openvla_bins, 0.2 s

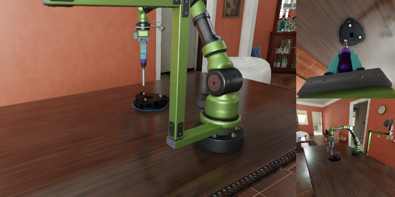R -23 -205 1142, 0 94 33, 4 33 -94, 32. Camera 1175, 0 -94 -33

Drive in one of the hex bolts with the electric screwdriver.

128 130 129 128 128 128 0
